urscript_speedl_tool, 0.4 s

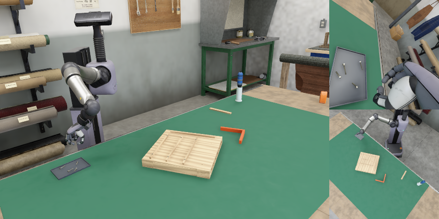R -431 564 1039, 0 100 1, -100 0 3, 3, tips 15 28 90, 15 51 92, 5 36 62, -8 34 56. Base. Camera 654, -2 37 93, 100 4 0

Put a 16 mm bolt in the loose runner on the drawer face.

speedl(in_tool([0.001, 0.013, 0.128, 0.00, 0.02, 0.02]), a=5)
rq_move(246)
set_thumb([0.000, 0.000, 0.000])
set_index([0.000, 0.000, 0.000])
set_middle([0.000, 0.000, 0.000])
set_ring([0.000, 0.000, 0.000])
set_base([0.000, 0.000, 0.000])
